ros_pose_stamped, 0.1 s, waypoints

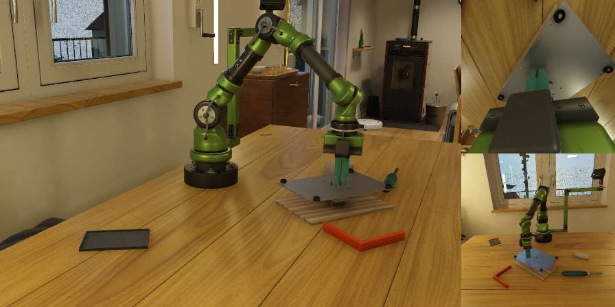R 429 -86 851, 0 0 -100, -99 -17 0, 4. Camera 716 -1305 1244, -43 87 -26, 90 45 1
pose: {position: {x: 0.4291, y: -0.0860, z: 0.8513}, orientation: {x: 0.765, y: -0.644, z: -0.001, w: 0.001}}
gripper: {position: 0.0045}

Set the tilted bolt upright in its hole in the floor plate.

pose: {position: {x: 0.4289, y: -0.0860, z: 0.8451}, orientation: {x: 0.765, y: -0.644, z: -0.002, w: 0.002}}
gripper: {position: 0.0004}
